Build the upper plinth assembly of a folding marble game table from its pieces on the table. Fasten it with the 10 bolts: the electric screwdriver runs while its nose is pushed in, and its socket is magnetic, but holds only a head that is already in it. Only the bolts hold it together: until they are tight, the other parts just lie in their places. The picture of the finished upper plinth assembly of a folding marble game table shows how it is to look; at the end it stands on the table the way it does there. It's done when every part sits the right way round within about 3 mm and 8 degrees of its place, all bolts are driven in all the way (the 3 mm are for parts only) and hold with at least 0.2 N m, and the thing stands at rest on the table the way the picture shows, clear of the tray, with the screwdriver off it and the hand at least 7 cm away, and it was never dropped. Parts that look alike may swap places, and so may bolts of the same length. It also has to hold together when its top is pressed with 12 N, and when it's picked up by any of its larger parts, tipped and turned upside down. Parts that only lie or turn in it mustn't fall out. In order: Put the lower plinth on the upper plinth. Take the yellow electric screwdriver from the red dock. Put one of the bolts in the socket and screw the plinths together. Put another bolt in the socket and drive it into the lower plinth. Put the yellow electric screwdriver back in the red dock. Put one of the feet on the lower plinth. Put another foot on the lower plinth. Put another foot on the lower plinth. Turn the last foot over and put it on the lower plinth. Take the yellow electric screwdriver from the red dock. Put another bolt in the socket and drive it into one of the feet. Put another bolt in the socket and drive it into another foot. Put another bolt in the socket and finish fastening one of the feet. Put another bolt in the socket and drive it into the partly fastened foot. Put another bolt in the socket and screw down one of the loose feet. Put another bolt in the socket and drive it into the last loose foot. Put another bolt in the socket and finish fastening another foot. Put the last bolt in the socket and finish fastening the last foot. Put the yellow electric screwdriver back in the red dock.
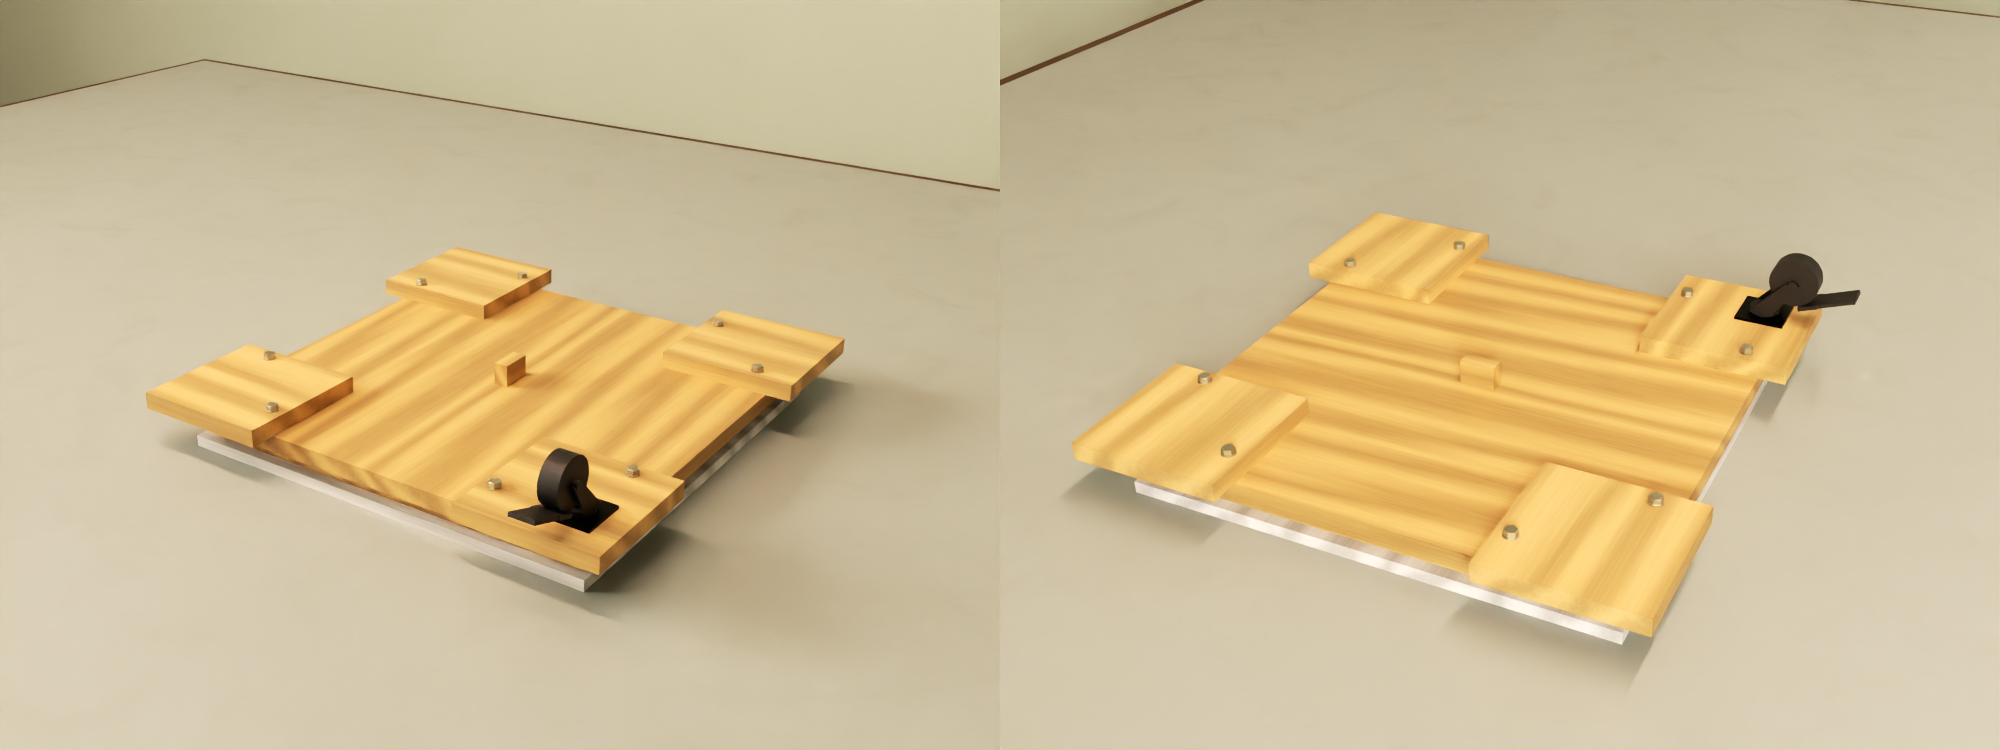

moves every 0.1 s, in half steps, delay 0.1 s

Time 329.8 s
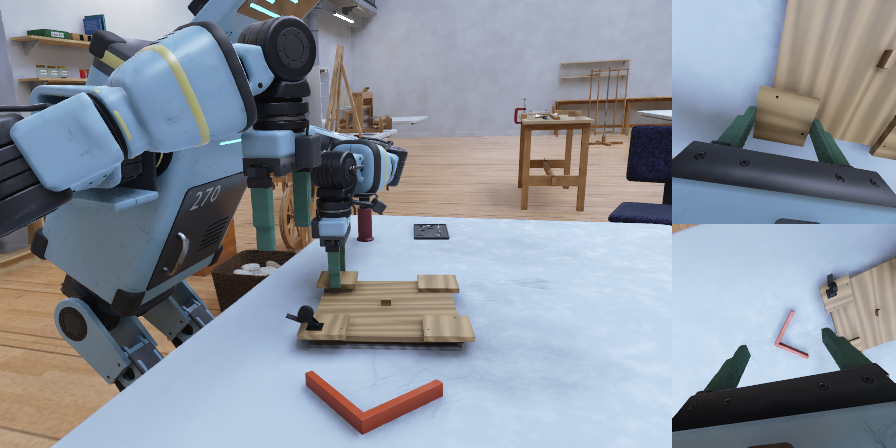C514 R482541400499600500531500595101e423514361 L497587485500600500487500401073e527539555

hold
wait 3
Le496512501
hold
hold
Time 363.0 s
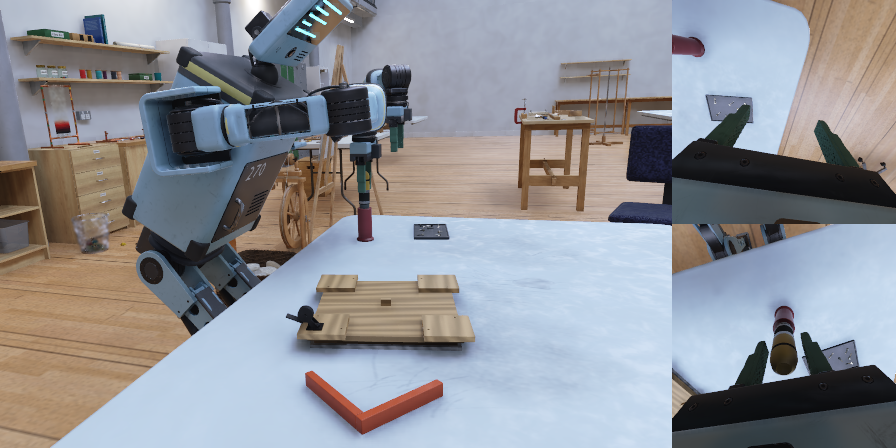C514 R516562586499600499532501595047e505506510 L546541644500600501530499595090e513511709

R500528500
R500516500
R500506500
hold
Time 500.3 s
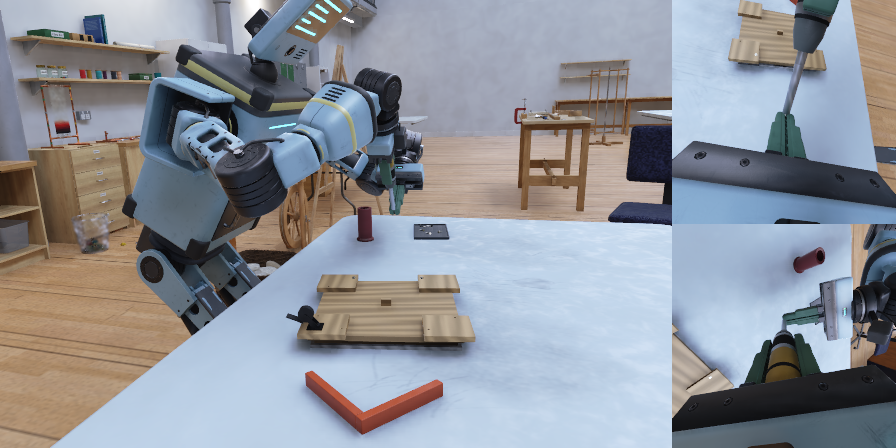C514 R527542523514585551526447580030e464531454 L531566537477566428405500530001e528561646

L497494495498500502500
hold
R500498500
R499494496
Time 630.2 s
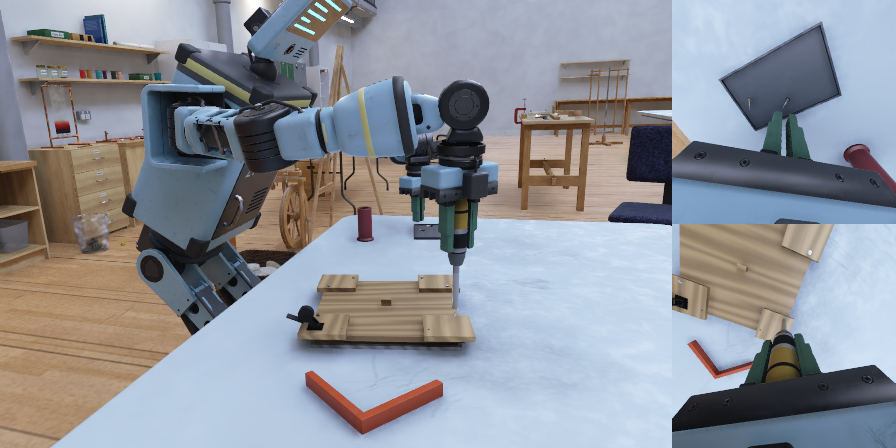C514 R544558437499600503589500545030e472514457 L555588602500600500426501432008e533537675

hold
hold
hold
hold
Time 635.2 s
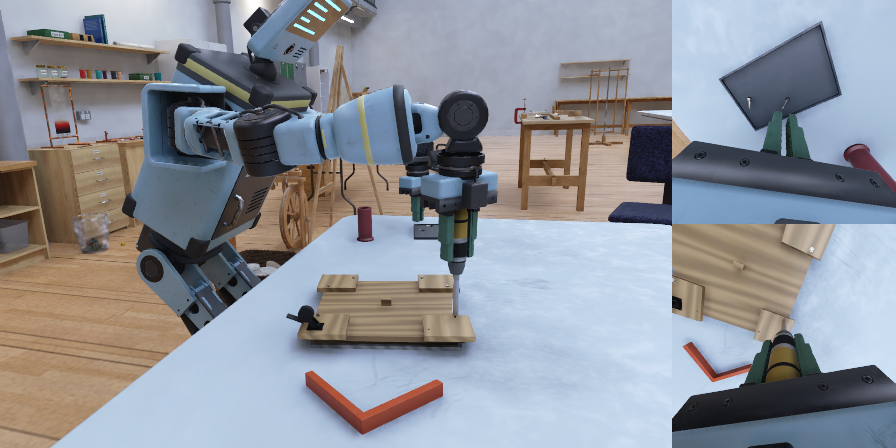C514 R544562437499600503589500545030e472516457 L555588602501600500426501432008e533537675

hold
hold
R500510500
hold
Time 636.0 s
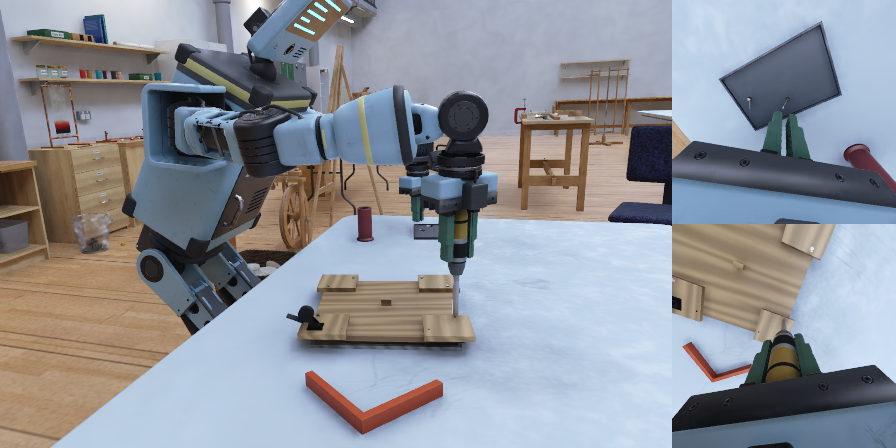C514 R544562437499600503589500545030e472516457 L555588602501600500426501432008e533537675

hold
hold
hold
hold
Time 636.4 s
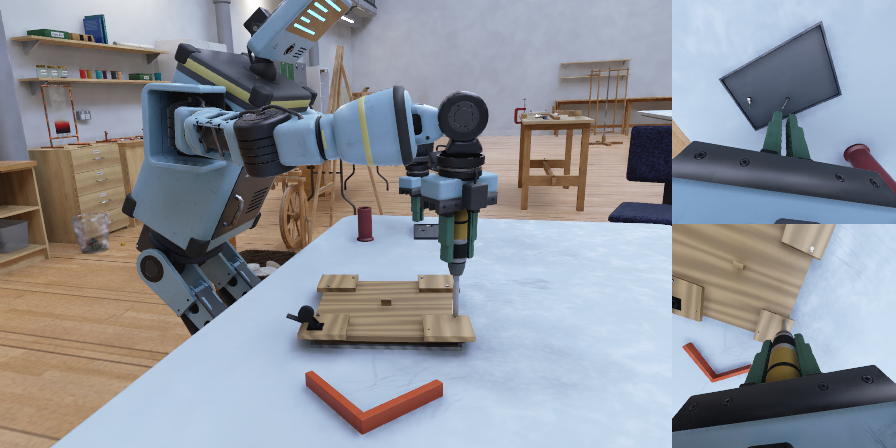C514 R544562437499600503589500545030e472516457 L555588602501600500426501432008e533537675

hold
R500510500
hold
hold
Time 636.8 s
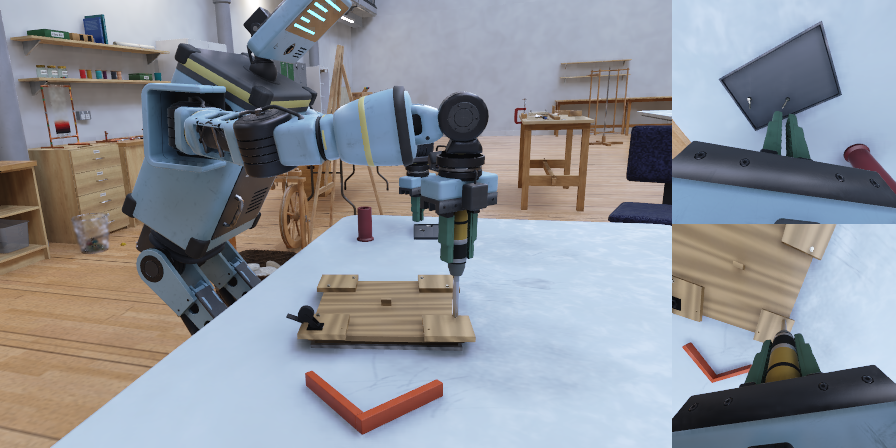C514 R544562437499600503589500545030e472516457 L555588602501600500426501432008e533537675

hold
hold
R500510500
hold
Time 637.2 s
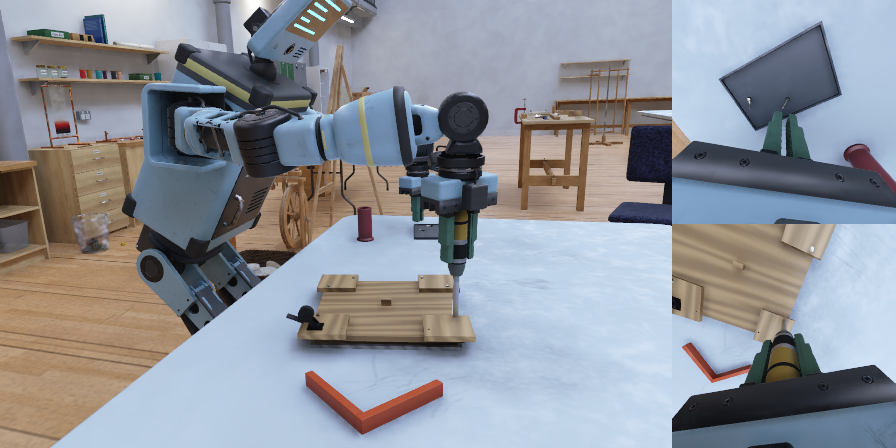C514 R544562437499600503589500545030e472516457 L555588602501600500426501432008e533537675

hold
hold
hold
hold
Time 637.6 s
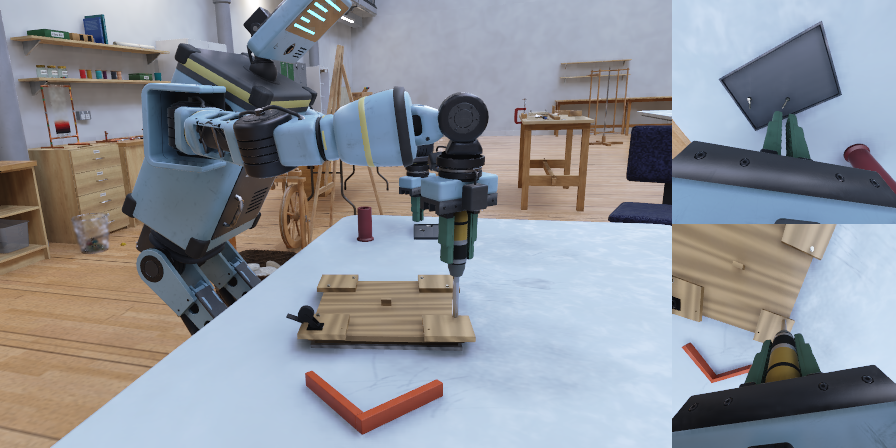C514 R544563437499600503589500545030e472516457 L555588602501600500426501432008e533537675

R500510500
hold
hold
hold
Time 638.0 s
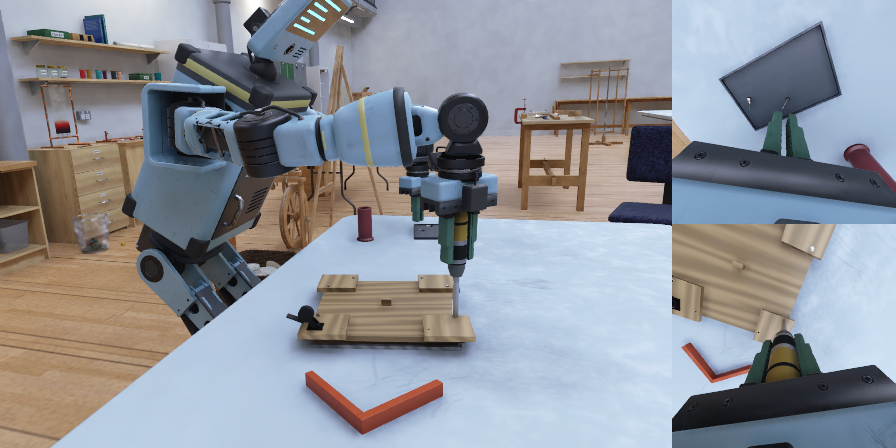C514 R544563437499600503589500545030e472516457 L555588602501600500426501432008e533537675

hold
hold
hold
hold
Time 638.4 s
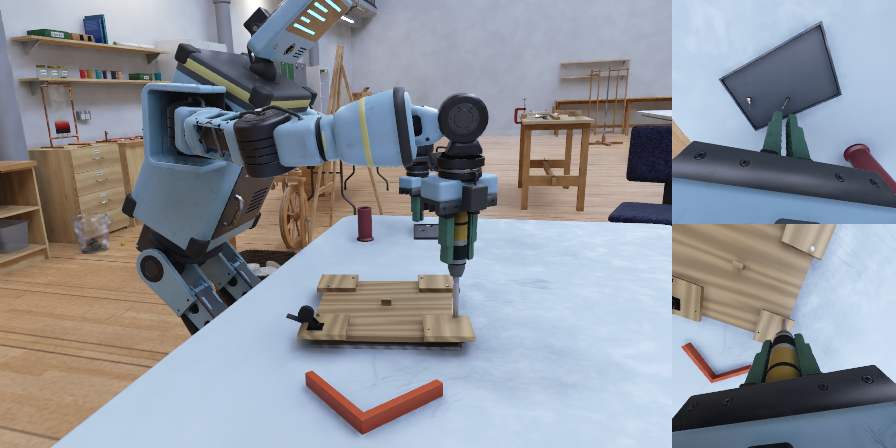C514 R544563437499600502589500545030e472516457 L555588602501600500426501432008e533537675

R500510500
L502502498500502500503
L505504497500508500500
L507508493500516500500
L512512488500526500500
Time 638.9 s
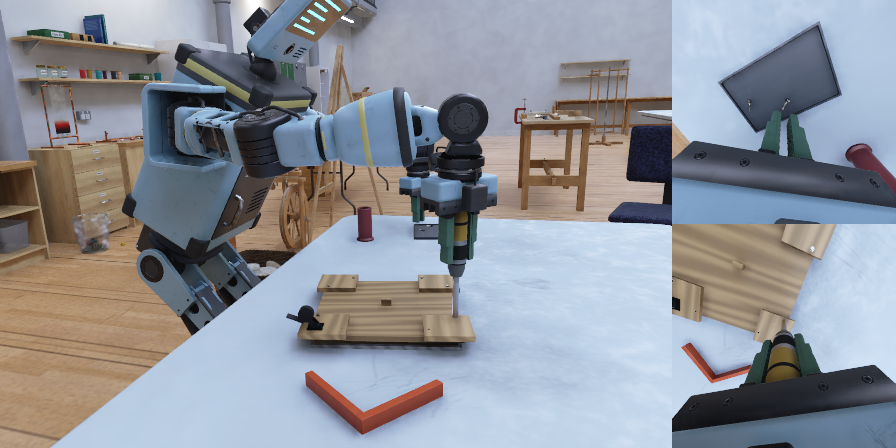C514 R544563437499600502589500545030e471516457 L556589601501600500424501435011e533537675

L512516486498530500500
L512520486498528500500
L508520489500522500500
L505514495500512500500
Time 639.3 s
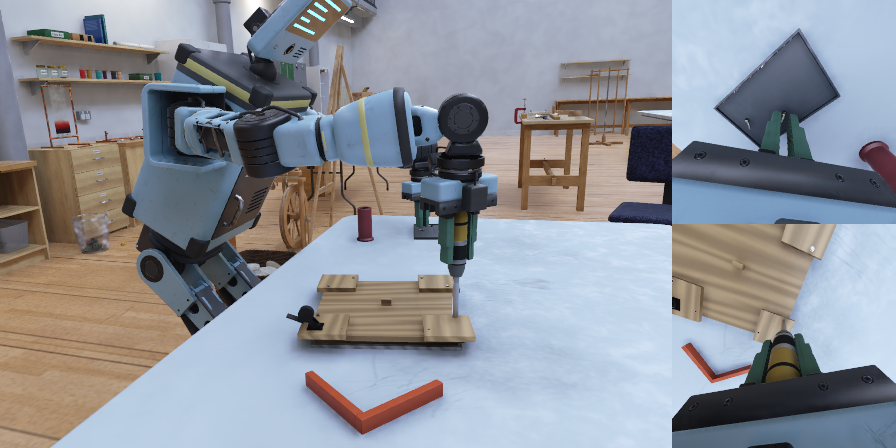C514 R544563437499600502589500545030e471516457 L558592599500600499412500452011e534538673

L502508498
hold
hold
hold
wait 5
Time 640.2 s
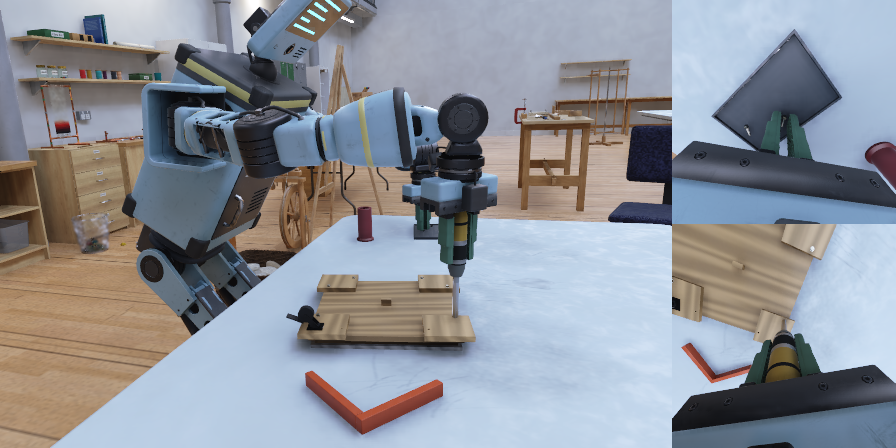C514 R544563437499600502589500545030e471516457 L558594598501600499411500455011e534539672

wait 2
L500504498
L500510498
L500512498
L502512498
L502510498
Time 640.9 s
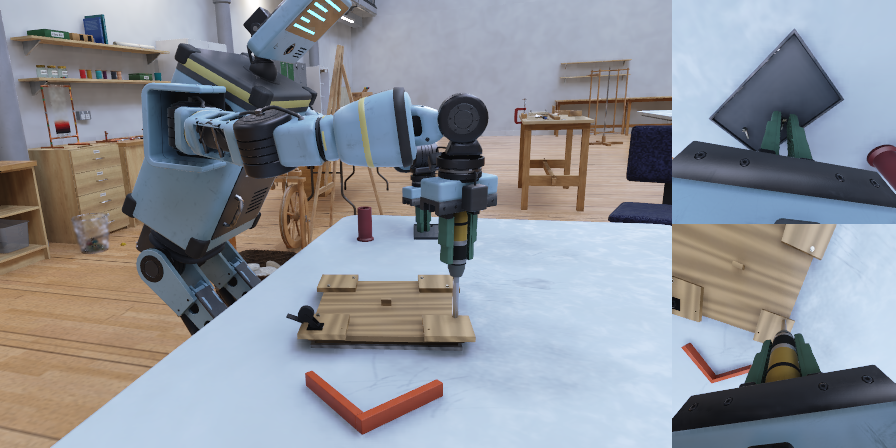C514 R544563437499600502589500545030e471516457 L559595598501600499411500455011e534540672

L500500500
hold
hold
hold
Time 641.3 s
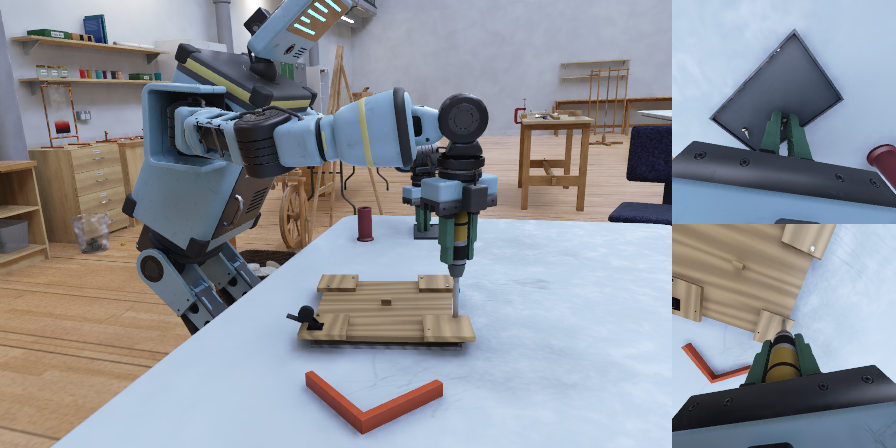C514 R544563437499600503589500545030e471516457 L559595598500600499411500455011e534540672

hold
hold
L500500498500500500489
hold
hold
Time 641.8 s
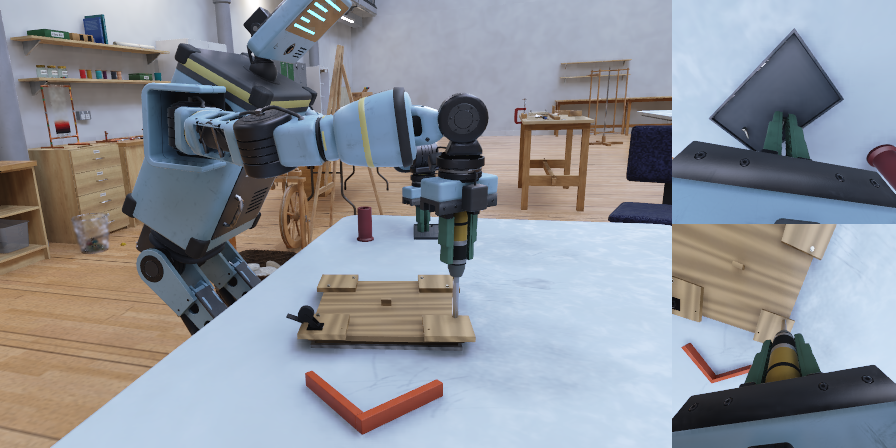C514 R544563437499600502589500545030e471516457 L558595598501600499411500455006e534540672

hold
L502502500
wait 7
L500498498
L502494498
L507490497
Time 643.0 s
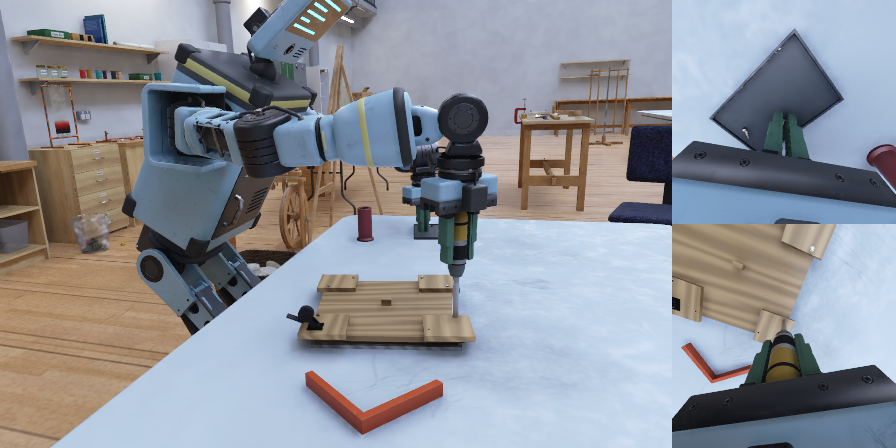C514 R544563437499600502589500545030e471516457 L559595598501600499411500455006e534540672

L512490498
L514498498
L514506498
L508510497
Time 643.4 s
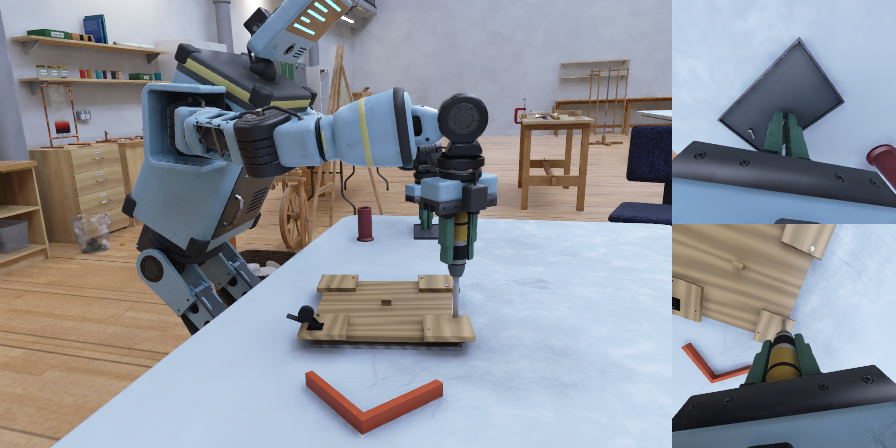C514 R544563437499600503589500545030e471516457 L561594598500600499411500455006e534539671

L504508499500500500514
L502504500502500500505
hold
L500496500
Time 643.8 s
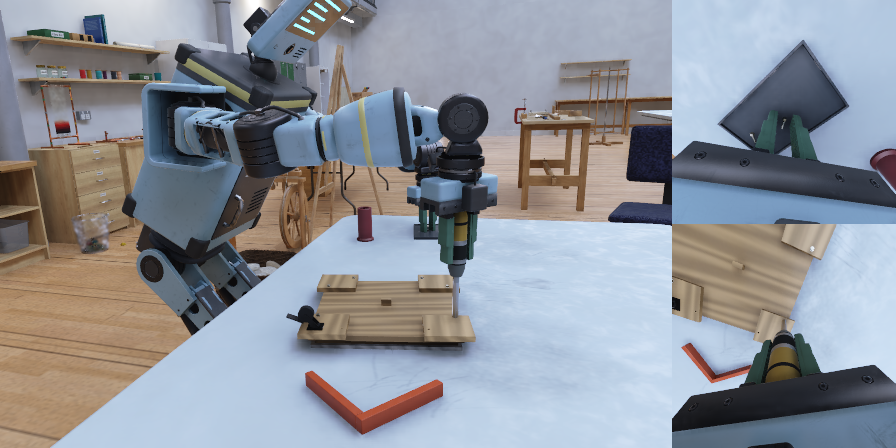C514 R544563437499600502589500545030e471516457 L562595598500600500411500455012e534539670

L498488502500496500500
L495478509500484500500
L490474517500472500500
L487476520502470500500
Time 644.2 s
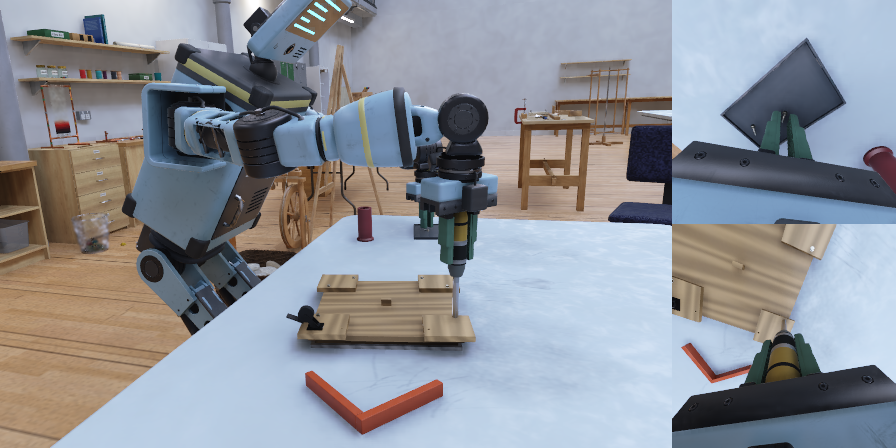C514 R544563437499600503589500545030e471516457 L561591599501600500414500448011e534538671

L488484516502474500500
L493492507500484500500
hold
L500500500500498500500
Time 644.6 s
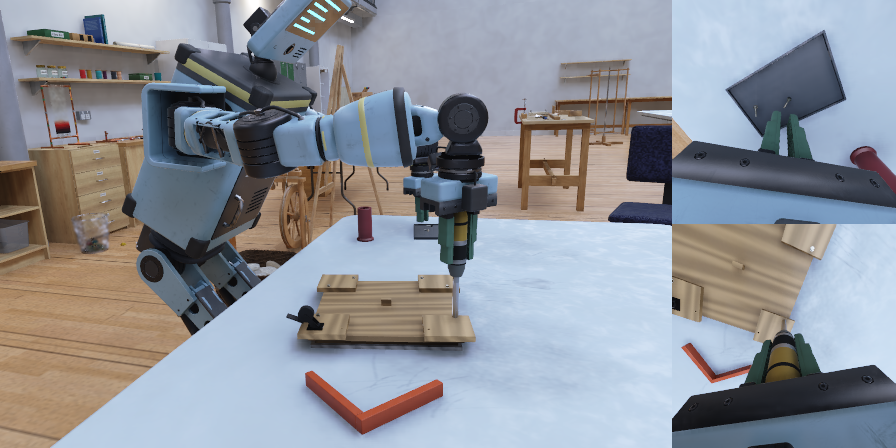C514 R544563437499600502589500545030e471516457 L559588602501600500424501435011e533537675

hold
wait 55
L500504498
L503508496
L505516495
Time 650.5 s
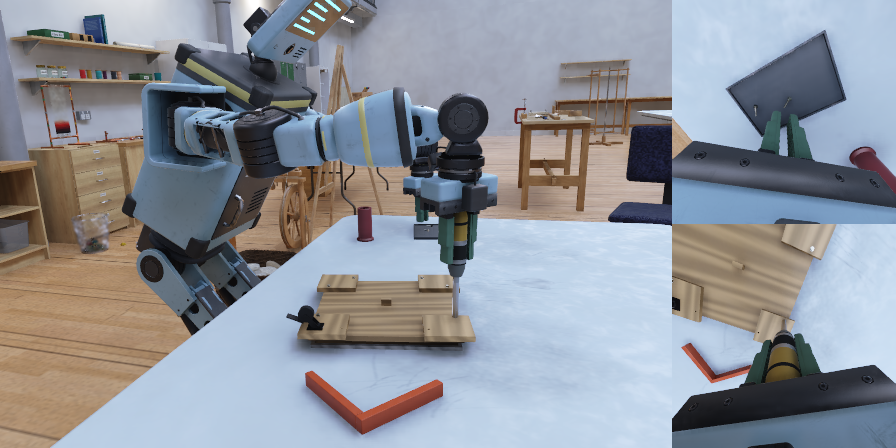C514 R544563437499600503589500545030e471516457 L559589602501600500424501435011e533538675

L507524491500502500500
L507526491
L503518494
L500510498
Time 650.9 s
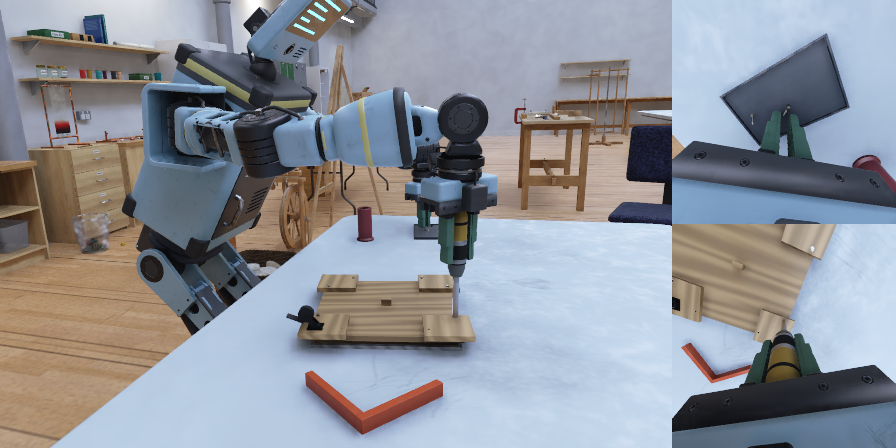C514 R544563437499600503589500545030e471516457 L560593601501600500424501436011e533539673

hold
L502502500
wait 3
L500502500
L500506500
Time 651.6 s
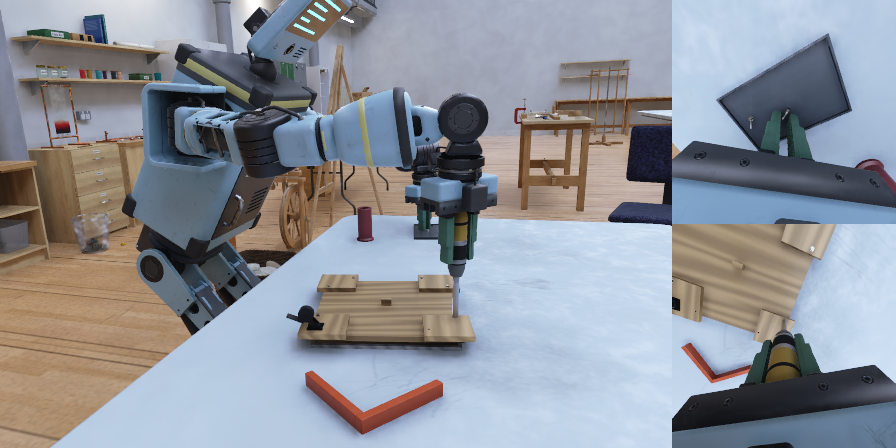C514 R544563437499600503589500545030e471516457 L560594601501600500423501436011e533540673

L500508500
L500510498
L500508498
L500500500500500500489
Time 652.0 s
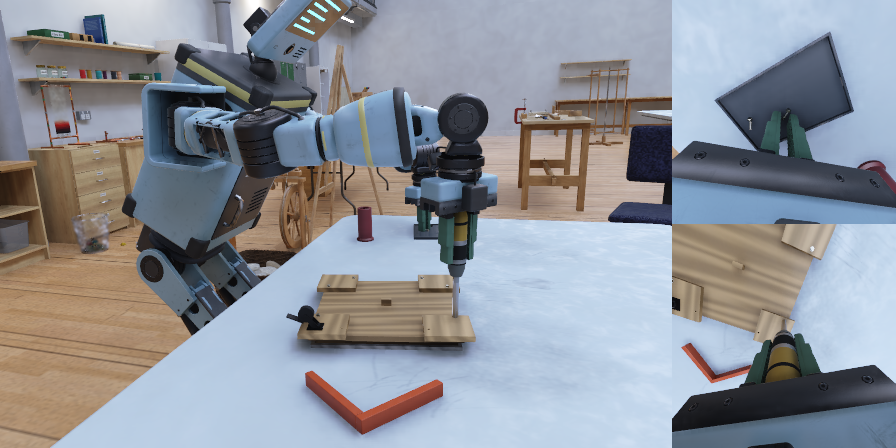C514 R544563437499600502589500545030e472516457 L560595601501600500424501436011e533540673

hold
hold
hold
hold
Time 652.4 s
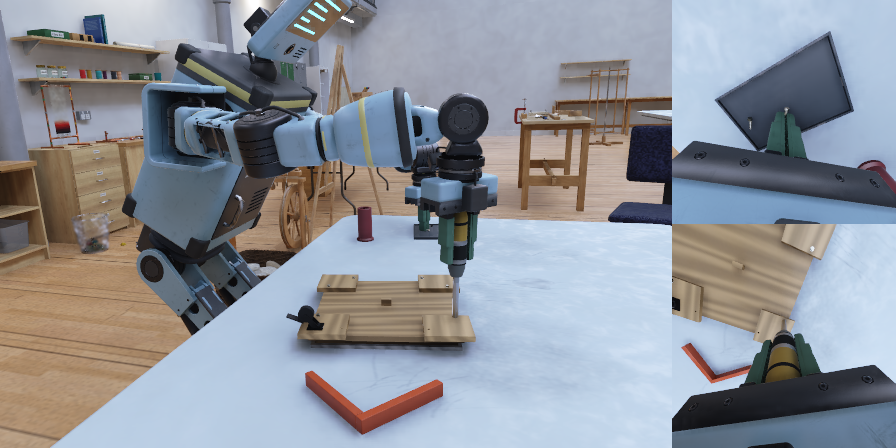C514 R544563437499600503589500545030e471516457 L560595601501600500423501436001e533540673

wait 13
R500508500 L502496498
R500504500 L502488498
R500494500 L500478498500496500500
R500480500 L497470493498486502500
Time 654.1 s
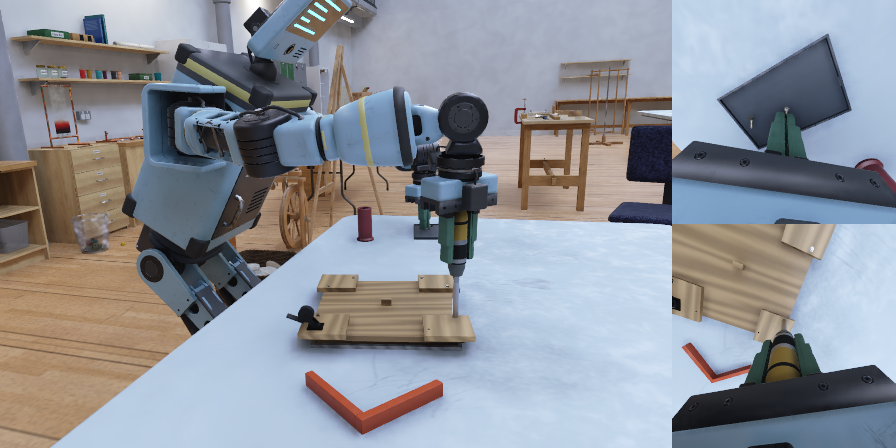C514 R544562437499600503589500545030e471516457 L560593601501600500424501435001e533540673

R499466504502498500500 L494466487495472503500
R496446514502496498500 L488466482495454505500
R492446529505492497500 L485472476493436509500
R485452546509486495500 L484482467490422511500
